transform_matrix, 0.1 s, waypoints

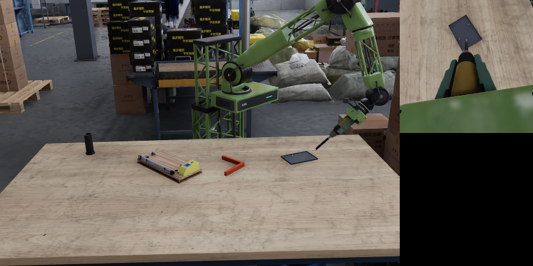R 696 28 131, -44 -57 -69, -80 61 0, 34. Base. Camera 1662 -1599 845, -72 59 -37, 64 76 -3
matrix: -0.417 -0.795 -0.440 0.696 -0.552 0.607 -0.573 0.028 0.722 0.004 -0.692 0.131; gripper: 0.034
base: 0.000 0.000 0.000

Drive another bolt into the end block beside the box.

matrix: -0.417 -0.796 -0.440 0.695 -0.552 0.606 -0.573 0.026 0.723 0.004 -0.691 0.111; gripper: 0.024
